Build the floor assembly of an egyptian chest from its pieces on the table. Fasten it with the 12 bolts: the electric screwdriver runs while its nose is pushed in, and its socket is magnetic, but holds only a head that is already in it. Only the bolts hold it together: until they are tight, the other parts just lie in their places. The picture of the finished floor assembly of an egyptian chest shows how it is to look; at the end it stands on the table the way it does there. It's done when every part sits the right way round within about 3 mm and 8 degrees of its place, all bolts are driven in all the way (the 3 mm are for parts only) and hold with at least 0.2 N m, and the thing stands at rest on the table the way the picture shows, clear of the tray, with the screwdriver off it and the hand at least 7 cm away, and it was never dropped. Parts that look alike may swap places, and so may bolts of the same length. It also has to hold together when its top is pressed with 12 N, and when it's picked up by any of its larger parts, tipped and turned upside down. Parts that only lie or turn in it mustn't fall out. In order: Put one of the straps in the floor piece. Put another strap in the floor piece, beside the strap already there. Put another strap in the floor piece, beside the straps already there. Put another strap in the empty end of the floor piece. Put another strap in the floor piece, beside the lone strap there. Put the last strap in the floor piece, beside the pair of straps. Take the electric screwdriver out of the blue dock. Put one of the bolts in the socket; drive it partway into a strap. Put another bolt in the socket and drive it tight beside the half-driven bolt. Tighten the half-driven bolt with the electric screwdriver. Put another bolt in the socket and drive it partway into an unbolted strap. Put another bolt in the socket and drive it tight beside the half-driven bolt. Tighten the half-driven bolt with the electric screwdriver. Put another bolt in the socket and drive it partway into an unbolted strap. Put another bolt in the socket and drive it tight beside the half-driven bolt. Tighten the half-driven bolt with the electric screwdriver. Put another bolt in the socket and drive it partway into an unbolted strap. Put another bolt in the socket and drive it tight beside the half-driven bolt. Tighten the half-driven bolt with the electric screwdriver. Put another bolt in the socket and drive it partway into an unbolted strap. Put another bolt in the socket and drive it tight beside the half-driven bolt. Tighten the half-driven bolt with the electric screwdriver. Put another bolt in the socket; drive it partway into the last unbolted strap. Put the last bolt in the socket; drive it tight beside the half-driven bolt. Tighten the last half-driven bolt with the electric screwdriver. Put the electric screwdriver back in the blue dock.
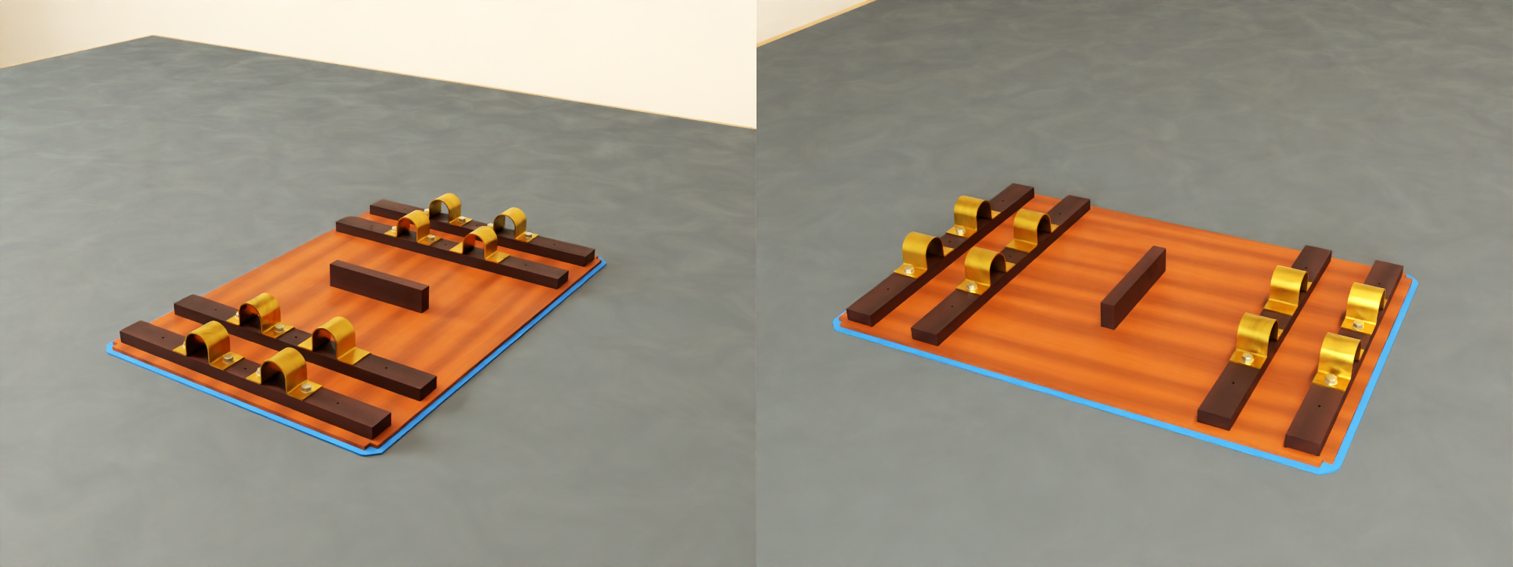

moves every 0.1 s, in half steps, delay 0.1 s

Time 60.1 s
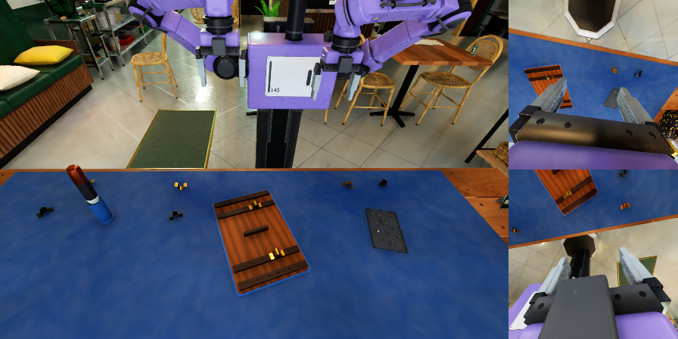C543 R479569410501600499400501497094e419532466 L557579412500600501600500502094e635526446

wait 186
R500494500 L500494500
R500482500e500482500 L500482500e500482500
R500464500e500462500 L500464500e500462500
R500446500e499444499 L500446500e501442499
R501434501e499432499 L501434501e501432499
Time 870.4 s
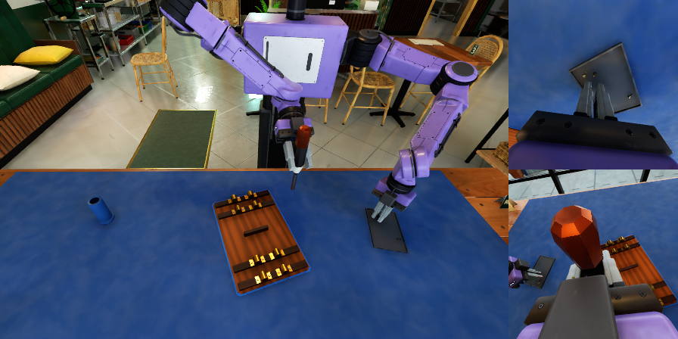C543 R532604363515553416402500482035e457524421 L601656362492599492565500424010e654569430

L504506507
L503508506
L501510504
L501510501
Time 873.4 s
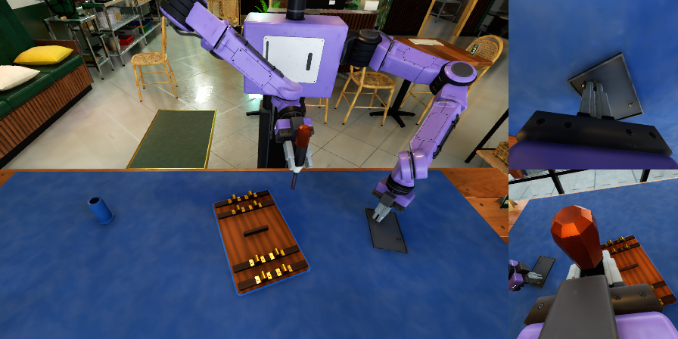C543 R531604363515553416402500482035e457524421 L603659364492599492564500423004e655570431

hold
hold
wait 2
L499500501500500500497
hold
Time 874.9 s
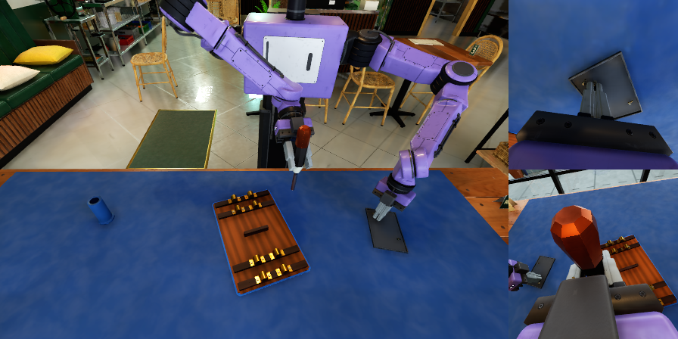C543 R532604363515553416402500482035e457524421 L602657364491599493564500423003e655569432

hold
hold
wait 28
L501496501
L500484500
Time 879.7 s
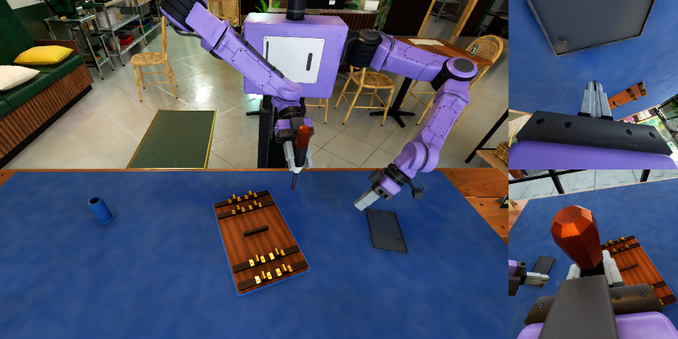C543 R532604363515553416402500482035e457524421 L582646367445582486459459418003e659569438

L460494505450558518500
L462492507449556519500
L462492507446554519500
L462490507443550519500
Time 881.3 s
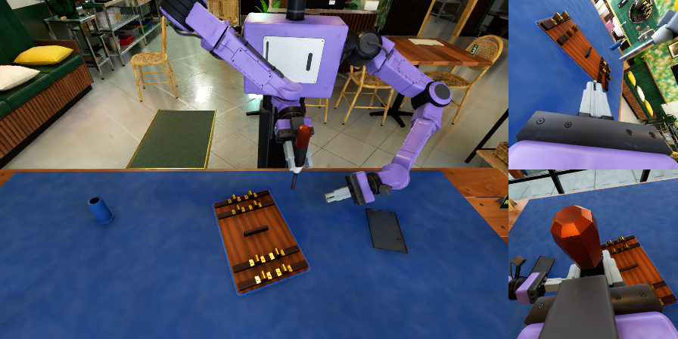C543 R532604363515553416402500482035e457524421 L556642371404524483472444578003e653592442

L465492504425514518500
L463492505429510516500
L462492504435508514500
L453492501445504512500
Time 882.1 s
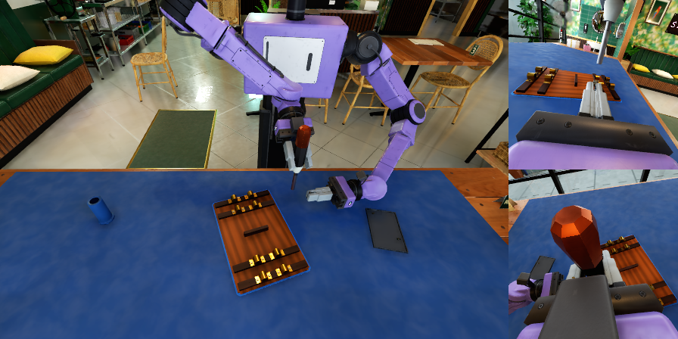C543 R532604363515553416402500482035e457524421 L540639370401499483483499599003e641608443

L436496492497500500500
L449496494
L462498495
hold
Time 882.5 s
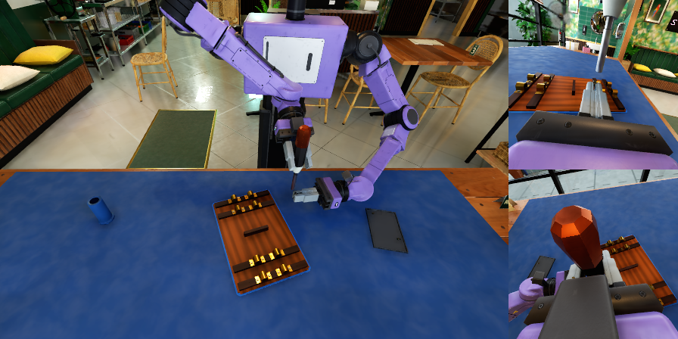C543 R532604363515553416402500482035e457524421 L530639369401499484484501599003e636611440

L490498499
hold
hold
hold
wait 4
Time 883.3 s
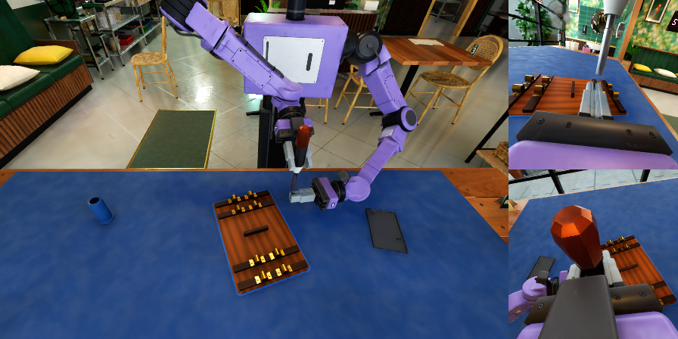C543 R532604363515553416402500482035e457524421 L529639368401499483483500599003e635611439

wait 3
L500496500
L500492500
L500488500
L500488500
L500488500
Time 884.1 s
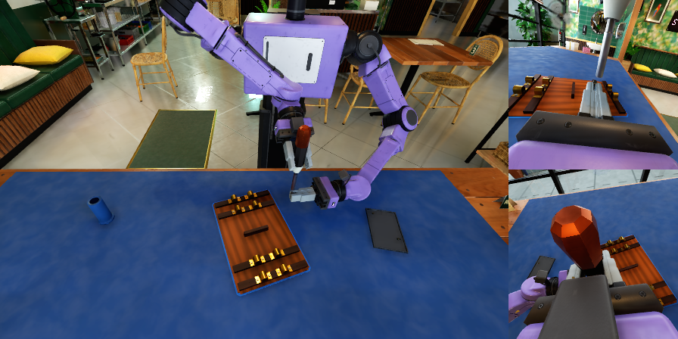C543 R532604363515553416402500482035e457524421 L529637368401499483483500599003e636611439

L500488500
L501490501
L501490501
L501492501
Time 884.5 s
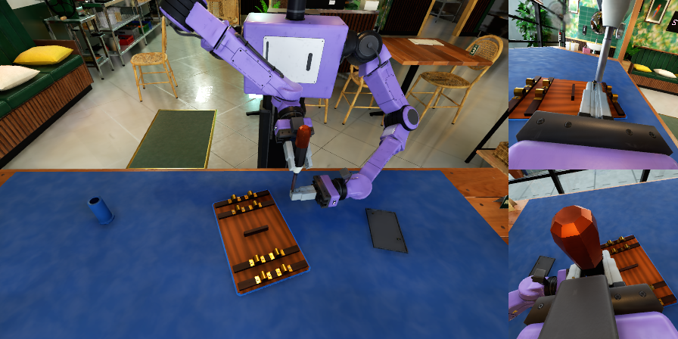C543 R532604363515553416402500482035e457524421 L529635368401499483483500599003e636610439

L501492501
hold
L501492501499500501509
hold
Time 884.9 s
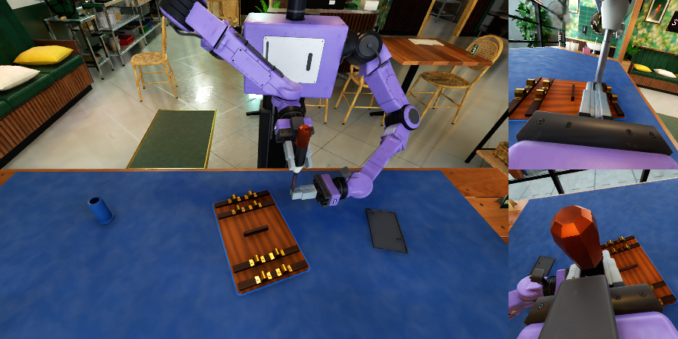C543 R532603363515553416402500482035e457524421 L529635368401499483483500599003e637610439

L501496501
hold
L501498501
L500502500
L500506500
L499506504
L497506508
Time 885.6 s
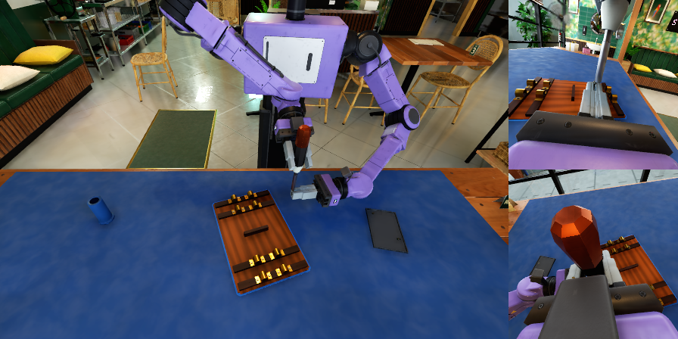C543 R531604363515553416402500482035e457524421 L530635368401499483483501599003e636610439

hold
L497500506
hold
hold
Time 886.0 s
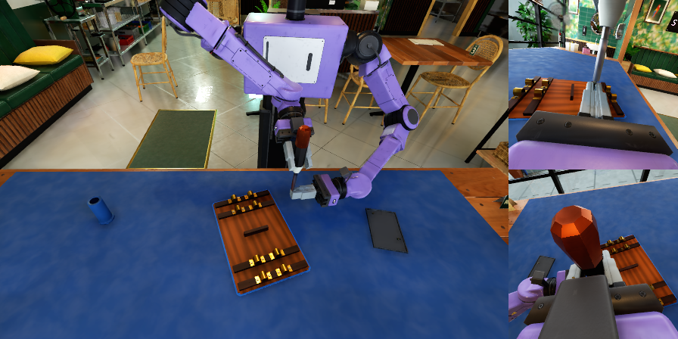C543 R532604363515553416402500482035e457524421 L529636369401499483483501599003e637610440

hold
hold
L500500500500500500490
hold
L500498500
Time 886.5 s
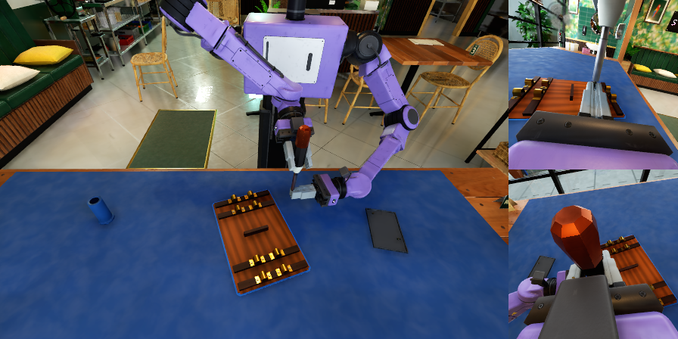C543 R532604363515553416402500482035e457524421 L529636369401499483483501599002e636610440

L501496501
L501494501
L501492501
L500492500
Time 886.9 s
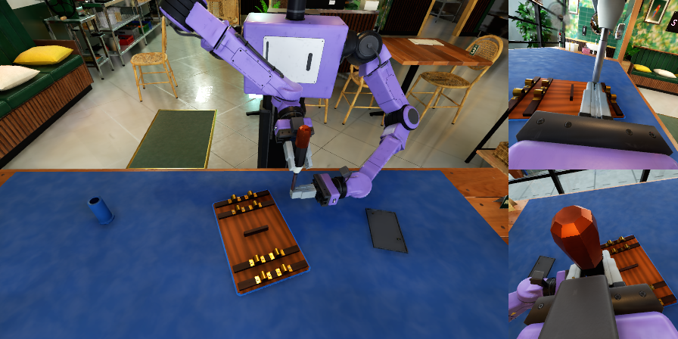C543 R532604363515553416402500482035e457524421 L529635369401499483483501599002e637610440

L500490500
L500488500
L499486501
L499484501
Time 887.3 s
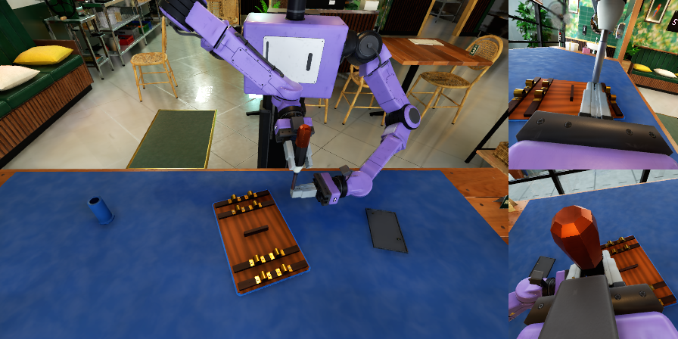C543 R532603362515552416402500482035e457524421 L529634369401500483483501599002e638609440

L499486501
L499488501
hold
L499492501
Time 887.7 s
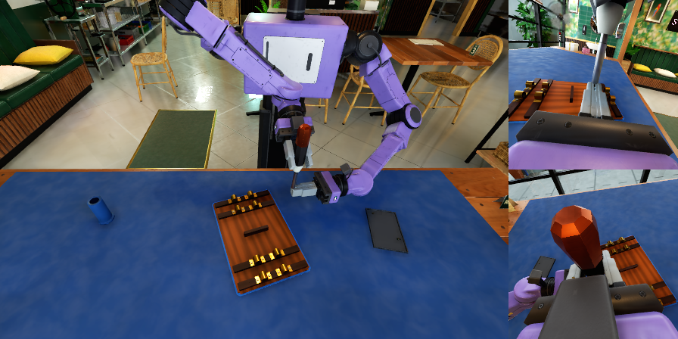C543 R532603363515553416402500482035e457524421 L529633369401500483483501599002e638609440

hold
L499494501
L499502501
L499506501
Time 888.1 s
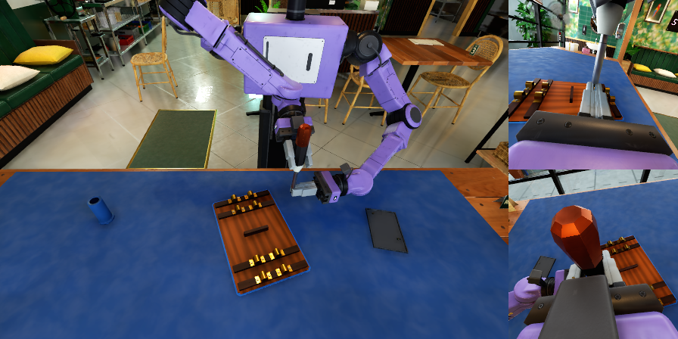C543 R532603363515553416402500482035e457524422 L529633369401500483483501599003e638609440

L499508501
hold
hold
hold
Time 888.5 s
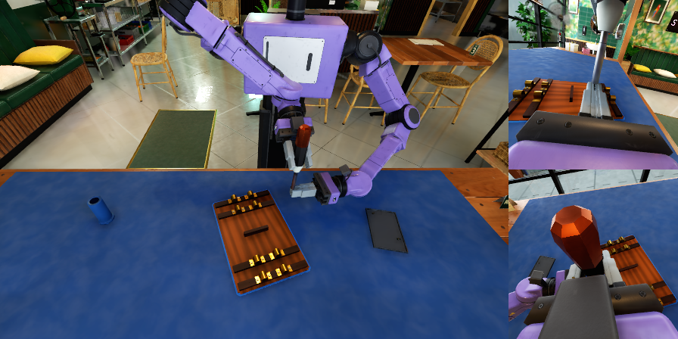C543 R532603363515553416402500482035e457524421 L529634369401499483483501599002e637610440

hold
hold
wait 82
L500498500500500500515
L500498500500500500508
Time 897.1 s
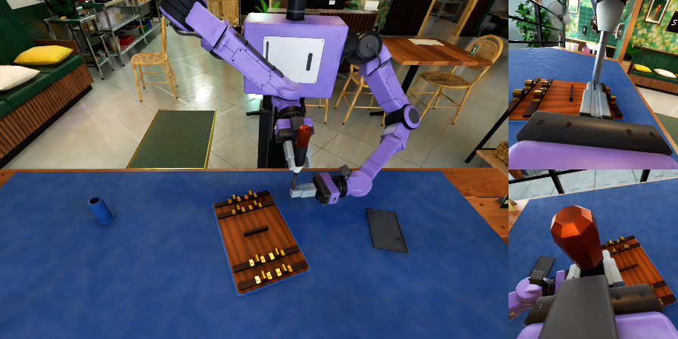C543 R532603363515553416402500482035e457524421 L529634369401499483483501599004e637610440

hold
hold
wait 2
L501502501
L504504501
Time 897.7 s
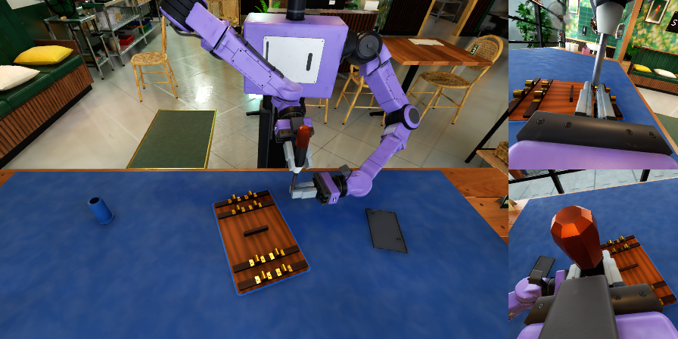C543 R532604363515553416402500482035e457524421 L529634369401499483483501599011e637610440

L508508503
R500494500 L514512506
R499492501 L524514507
R493492504503498500500 L538512507
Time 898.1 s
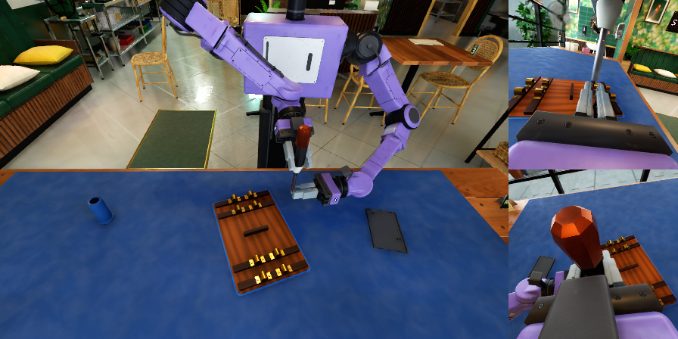C543 R531603362515553416402500482035e457524421 L531636370401499483483501599010e638610441

R479498510508494500500 L548508506
R457506514517490500500 L547506505501500496500
R435518519524486502500 L530508502501500490500
R418526525531480500500 L497512494503500480500
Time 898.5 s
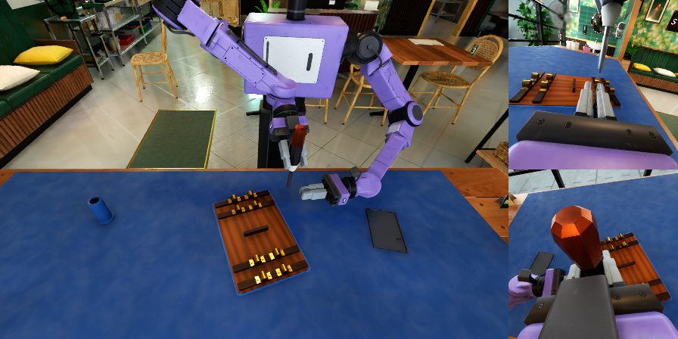C543 R526604364519560422403501477035e448524424 L539637371401501483483500599010e642607444

R408532526530478499500 L462516484504500473500
R404534527525476497500e388522563 L431520475506500463500
R401534525516476496500 L413522471507500459500
R399532523500478494500 L406522469506500458500
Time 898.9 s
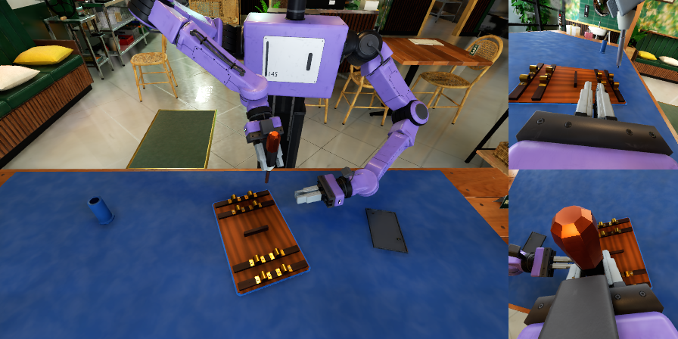C543 R510610368529570435407506465035e429527434 L530641367403520484484500599010e639603434

R398532522486478494500 L413522471505500459503
R398532522472480494500e387594605 L422526472503498463503
R402534520468484495500 L438530474503498469494
R419538518470488496500 L449536480503498477500
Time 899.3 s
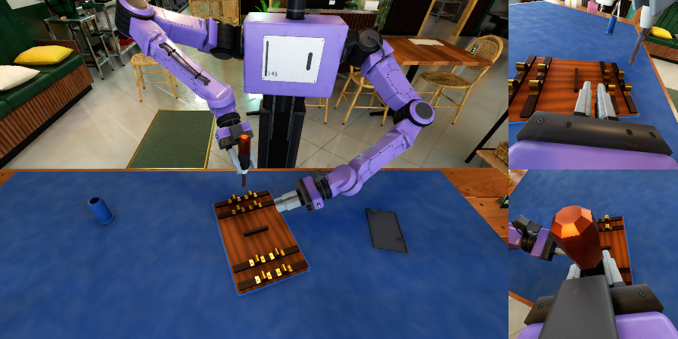C543 R493616371540561431412504453035e410541451 L516646363410541485484500599003e630595419

R440540514477492497500 L461536486
R466540508486496497500 L472538491
R484536504 L482534496500500497500
R496528501497500500500 L487528498
